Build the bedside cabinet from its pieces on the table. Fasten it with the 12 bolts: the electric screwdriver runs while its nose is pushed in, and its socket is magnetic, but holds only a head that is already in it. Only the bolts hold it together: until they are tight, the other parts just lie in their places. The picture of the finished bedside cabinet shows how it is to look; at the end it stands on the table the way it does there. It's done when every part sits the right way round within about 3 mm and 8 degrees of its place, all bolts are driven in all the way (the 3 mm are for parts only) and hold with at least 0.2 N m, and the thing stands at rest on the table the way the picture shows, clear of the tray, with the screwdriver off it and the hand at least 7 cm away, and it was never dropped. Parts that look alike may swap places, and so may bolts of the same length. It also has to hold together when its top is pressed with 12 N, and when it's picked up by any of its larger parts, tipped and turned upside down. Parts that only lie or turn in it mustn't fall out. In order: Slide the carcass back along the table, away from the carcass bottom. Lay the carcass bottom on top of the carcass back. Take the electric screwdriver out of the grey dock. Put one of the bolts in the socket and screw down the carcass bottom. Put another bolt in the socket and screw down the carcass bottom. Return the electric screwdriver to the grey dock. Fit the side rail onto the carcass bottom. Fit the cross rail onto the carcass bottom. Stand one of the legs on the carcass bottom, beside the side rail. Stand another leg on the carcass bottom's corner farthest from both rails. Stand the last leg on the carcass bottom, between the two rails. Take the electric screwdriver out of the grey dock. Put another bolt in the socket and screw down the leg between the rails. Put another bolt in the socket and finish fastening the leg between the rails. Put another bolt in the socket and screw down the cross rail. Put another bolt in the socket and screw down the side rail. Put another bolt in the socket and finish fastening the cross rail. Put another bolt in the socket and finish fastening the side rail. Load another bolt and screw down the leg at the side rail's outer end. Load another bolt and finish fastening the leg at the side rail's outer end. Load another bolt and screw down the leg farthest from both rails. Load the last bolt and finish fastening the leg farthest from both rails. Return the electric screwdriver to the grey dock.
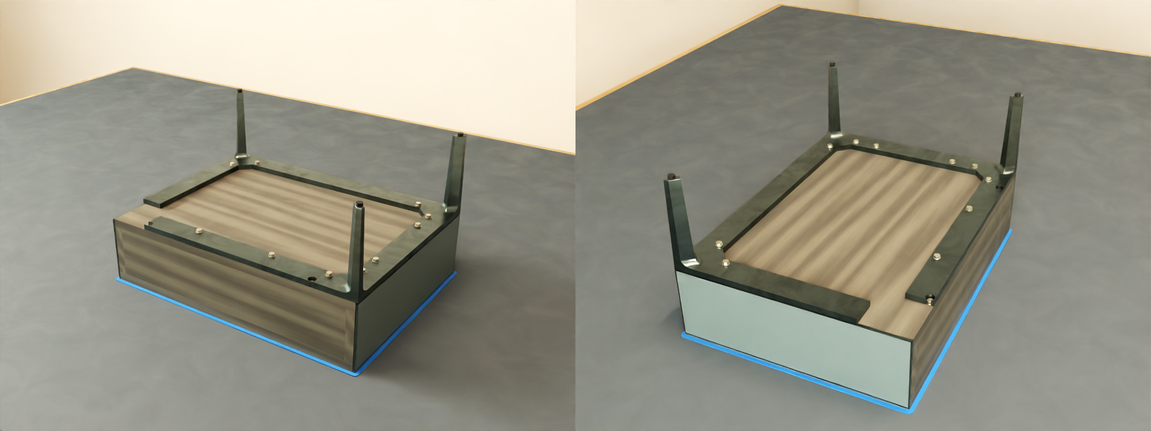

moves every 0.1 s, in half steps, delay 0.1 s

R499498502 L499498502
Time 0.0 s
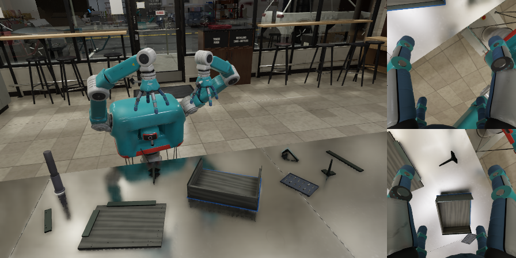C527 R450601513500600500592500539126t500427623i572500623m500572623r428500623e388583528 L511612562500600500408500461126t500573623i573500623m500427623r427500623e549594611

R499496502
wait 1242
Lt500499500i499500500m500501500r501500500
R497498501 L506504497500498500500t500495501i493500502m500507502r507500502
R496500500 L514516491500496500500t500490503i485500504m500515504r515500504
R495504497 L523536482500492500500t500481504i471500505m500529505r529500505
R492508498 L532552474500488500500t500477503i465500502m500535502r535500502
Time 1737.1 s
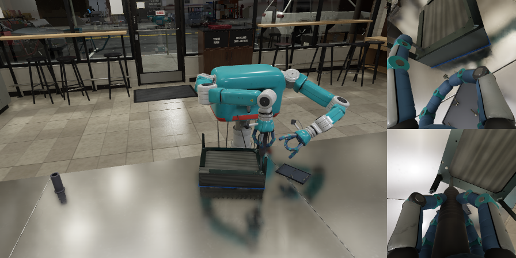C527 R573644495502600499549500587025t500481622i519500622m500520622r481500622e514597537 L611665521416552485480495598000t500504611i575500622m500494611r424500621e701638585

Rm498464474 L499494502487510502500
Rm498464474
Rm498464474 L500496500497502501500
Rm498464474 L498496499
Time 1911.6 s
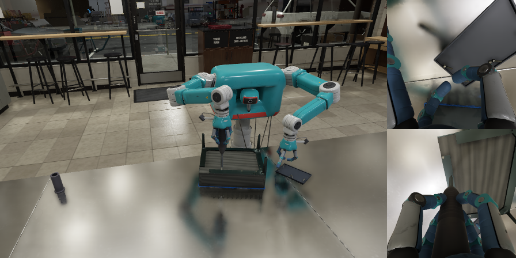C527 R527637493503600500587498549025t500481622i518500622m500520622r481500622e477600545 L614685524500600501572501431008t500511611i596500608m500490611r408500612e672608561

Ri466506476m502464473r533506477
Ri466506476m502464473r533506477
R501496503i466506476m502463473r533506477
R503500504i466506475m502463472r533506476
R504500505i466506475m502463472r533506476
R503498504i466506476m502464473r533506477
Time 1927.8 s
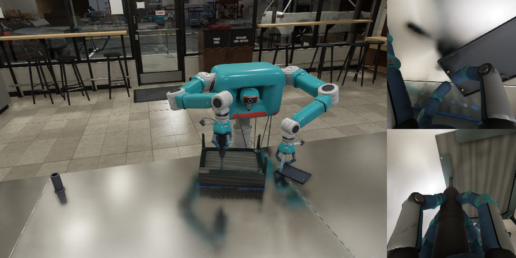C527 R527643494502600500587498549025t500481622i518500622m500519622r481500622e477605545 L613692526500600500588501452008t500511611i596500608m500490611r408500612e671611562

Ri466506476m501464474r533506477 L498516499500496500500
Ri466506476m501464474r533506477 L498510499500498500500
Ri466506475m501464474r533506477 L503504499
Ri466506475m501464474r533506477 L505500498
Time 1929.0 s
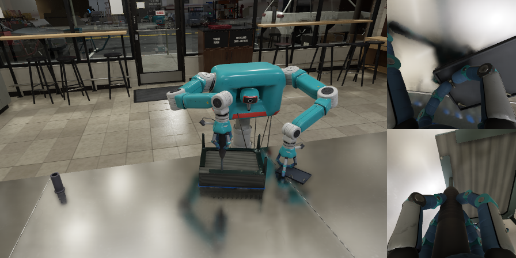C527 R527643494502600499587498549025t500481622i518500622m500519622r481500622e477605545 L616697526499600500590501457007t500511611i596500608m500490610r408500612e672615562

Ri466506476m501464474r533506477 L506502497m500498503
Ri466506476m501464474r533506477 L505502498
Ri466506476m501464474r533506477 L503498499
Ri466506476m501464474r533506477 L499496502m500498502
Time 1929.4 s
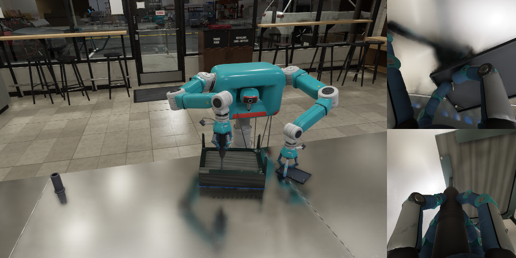C527 R527643494502600499587498549025t500481622i518500622m500519622r481500622e477605545 L617697525499600500590501457008t500511611i596500608m500490611r408500612e673615562

Ri466506476m501464474r533506477 L498490504
Ri466506476m501464474r533506477 L496484503500502500500
Ri466506476m501464474r533506477 L496478498500512500500m500500499
Ri466506476m501464474r533506477 L497478496500526500500
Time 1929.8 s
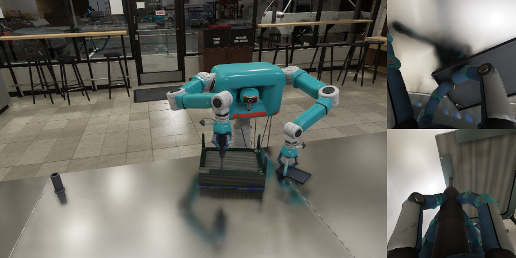C527 R527643494502600500587498549025t500481622i518500622m500519622r481500622e477605545 L617695525499600500590501456009t500511611i596500608m500488613r408500612e673613562

Ri466506476m501464474r533506477 L495482497500536500500
Ri466506476m501464474r533506477 L495484497500542500500m500501499
Ri466506476m501464474r533506477 L494486495500546500500
Ri466506476m501464474r533506477 L494488495500546500500
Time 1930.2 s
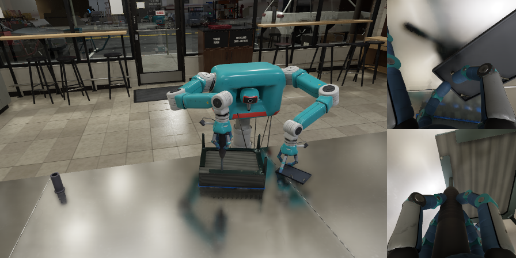C527 R527643494502600500587498549025t500481622i518500622m500519622r481500622e477605545 L616692525500600501574501432008t500511611i596500608m500489611r408500612e672611562

Ri466506476m501464474r533506477 L494488495500546500500
Ri466506476m501464474r533506477 L496486495500546500500
Ri466506476m501464474r533506477 L495486497500542500500
Ri466506476m501464474r533506477 L495488497500538500500
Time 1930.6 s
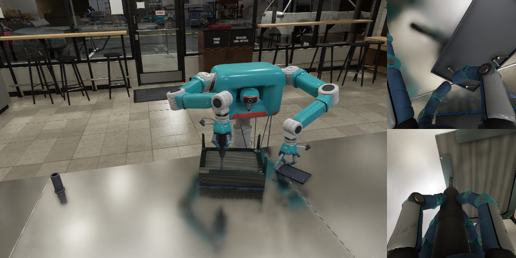C527 R527643494502600500587498549025t500481622i518500622m500519622r481500622e477605545 L615690524500600501549501413008t500511611i596500608m500490611r408500612e672611562

Ri466506476m501464474r533506477 L496490498500528500500
Ri466506476m501464474r533506477 L498492499500518500500
Ri466506476m501464474r533506477
Ri466506476m501464474r533506477 L498496499500502500500
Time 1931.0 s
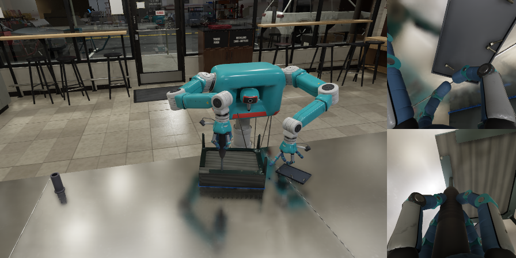C527 R527643494502600500587498549025t500481622i518500622m500519622r481500622e477605545 L614688523500600501528501404008t500511611i596500608m500490611r408500612e671610561

Ri466506476m501464474r533506477
Ri466506476m501464474r533506477
Ri466506476m501464474r533506477 L499498502
Ri466506476m501464474r533506477
Ri466506476m501464474r533506477
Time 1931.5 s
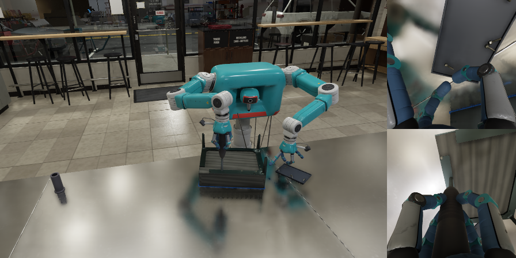C527 R527643494502600500587498549025t500481622i518500622m500519622r481500622e477605545 L614688523500600501528501404008t500511611i596500608m500490611r408500612e671610561

Ri466506476m501464474r533506477
Ri466506476m501464474r533506477
Ri466506476m501464474r533506477
Ri466506476m501464474r533506477
Ri466506476m501464474r533506477
Ri466506476m501464474r533506477
Ri466506476m501464474r533506477
Ri466506476m501464474r533506477
Ri466506476m501464474r533506477
Ri466506476m501464474r533506477
Ri466506476m501464474r533506477
Ri466506476m501464474r533506477
Ri466506476m501464474r533506477
Ri466506476m501464474r533506477
Ri466506476m501464474r533506477 L500502500500498500500
Ri466506476m501464474r533506477 L499510502500494500500
Ri466506476m501464474r533506477 L499522502500488500500
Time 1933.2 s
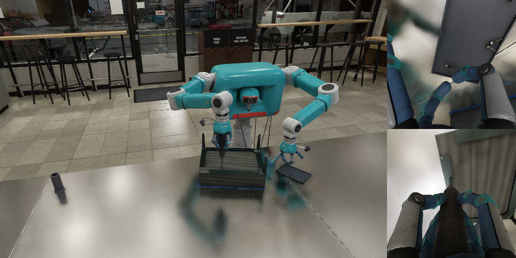C527 R527643494502600500587498549025t500481622i518500622m500519622r481500622e477605545 L614689524500600501529501404008t500511611i596500608m500490611r408500612e671610561

Ri466506476m501464474r533506477 L500530500498484499500
Ri466506476m501464474r533506477 L500532500498488499500
Ri466506476m501464474r533506477 L499528502500494500500
Ri466506476m501464474r533506477 L499520502
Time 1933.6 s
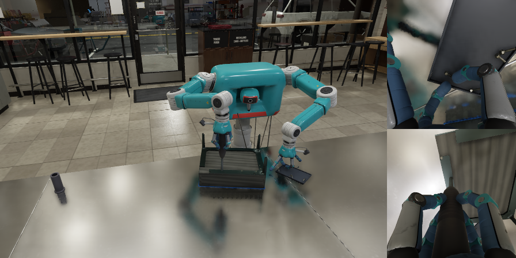C527 R527643494502600500587498549025t500481622i518500622m500519622r481500622e477605545 L614696524500600500538500407008t500511611i596500608m500490611r408500612e670615561

Ri466506476m501464474r533506477 L500512500
Ri466506476m501464474r533506477
Ri467506476m501464474r533506477 Lm500497503
Ri467506476m501464474r533506477
Ri466506476m501464474r533506477 Lm500497504
Ri466506476m501464474r533506477 Lm500496505
R498514499i467506476m501464474r533506477
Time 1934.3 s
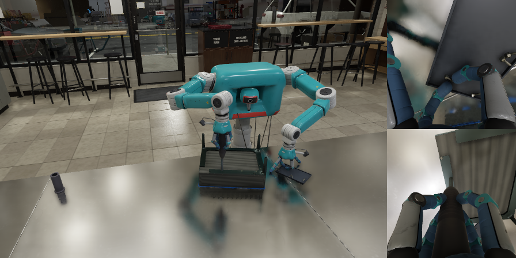C527 R527643494503600499587498549025t500481622i518500622m500520622r481500622e477605545 L614697524500600500538501408006t500511611i596500608m500492609r408500612e670616562

Ri467506476m501464474r533506477 Lm500495505
Ri466506476m501465475r533506477 Lm500495505
Ri466506476m501465475r533506477 Lm500494505
Ri467506476m501464474r533506477 Lm500494506
Ri467506476m501464474r533506477 Lm500493506
Ri467506476m501464474r533506477
Ri467506476m501465475r533506477 Lm500493506
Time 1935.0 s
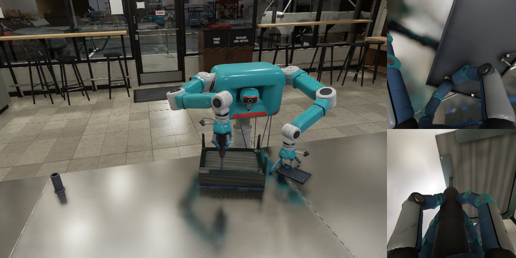C527 R527643494503600499587498549025t500481622i518500622m500520622r481500622e477605545 L614697524499600500538501408006t500511611i596500608m500491610r408500612e670616562

Ri467506476m501465475r533506477 Lm500492506
Ri467506476m501464474r533506477 L501508503
Ri467506476m501464474r533506477
Ri467506476r533506477
Ri467506476m501465475r533506477 Lm500491506
Ri467506476m501465475r533506477
Ri467506476m501464474r533506477
Ri467506476m501464474r533506477 Lm500490506
Ri467506476r533506477 Lm500490507
Ri467506476m501465475r533506477 L499506502t500499500m500494506
Ri467506476r533506477 Lt500495500m500502502
Ri467506476m501464474r533506477 Lm500504501
Ri467506476r533506477 Lt500495500m500504500
Ri467506476r533506477 Lt500499500m500500501
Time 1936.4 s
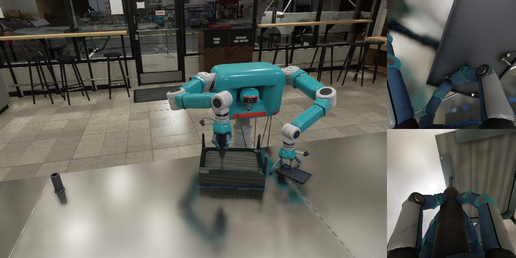C527 R527643494503600499587498549025t500481622i518500622m500520622r481500622e477605545 L614697524500600501538501408000t500507611i596500608m500495610r408500612e670616562

Ri467506476r533506477 Lt500498498i498500501m500502498r497500497
Ri467506476r533506477 Lt500496497i495500504m500505496r499500499
Ri467506476r533506477 Lt500496496i495500504m500506495r503500502
Ri467506476r533506477 Lt500496497i495500504m500506496r504500503
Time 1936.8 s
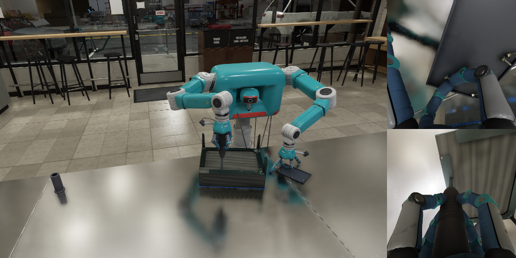C527 R527643494503600499587498549025t500481622i518500622m500520622r481500622e477605545 L614697524500600500538501408000t500506611i594500610m500494610r408500613e670616562

Ri467506476r533506477 L503502499i495500504r504500503
Ri467506476r533506477 L503498499i495500504m500506497
Ri467506476m501465475r533506477 L500492500i494500504r502500502
Ri467506476r533506477 L500486500i494500504
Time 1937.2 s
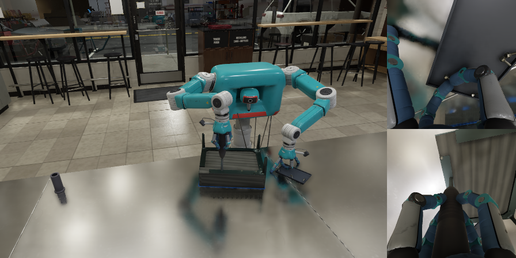C527 R527643494503600499587498549025t500481622i518500622m500520622r481500622e477605545 L614697524499600500538501407000t500506611i589500614m500495610r413500616e670616562

R499512502i467506476r533506477 L498480499i494500504m500506496r502500501
Ri467506476m501464474r533506477 L498478499t500495497i494500503
Ri467506476r533506477 L500476500i494500503r502500501
Ri467506476r533506477 L502474501r503500502
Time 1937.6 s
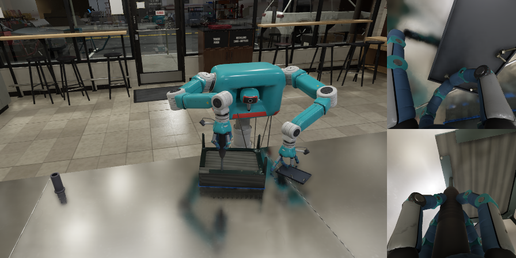C527 R527643494503600500587498549025t500481622i518500622m500519622r481500622e477605545 L614694524500600500538500408000t500506611i581500619m500495610r416500618e671613561

Ri467506476r533506477 L502480501i495500502m500507495r504500502
Ri467506476r533506477
Ri467506476r533506477
Ri467506476r533506477 Lr503500501
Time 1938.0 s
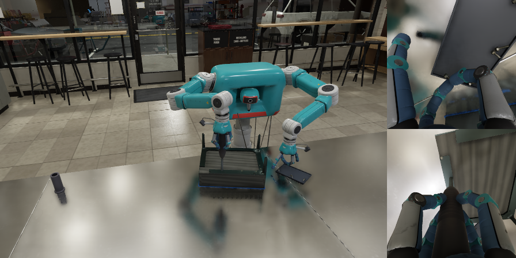C527 R527643494502600500587498549025t500481622i518500622m500519622r481500622e477605545 L615691524500600500538500408000t500506611i575500621m500495611r421500620e671611562

Ri467506476r533506477 Lr503500501
Ri467506476r533506477 Lr503500502
Ri467506476r533506477 Lr503500501
Ri467506476r533506477
Ri467506476r533506477 Lr501500500
Ri467506476r533506477
Ri467506476r533506477
Ri467506476r533506477
Ri467506476r533506477
Ri467506476r533506477 Lm500507494
Ri467506476r533506477
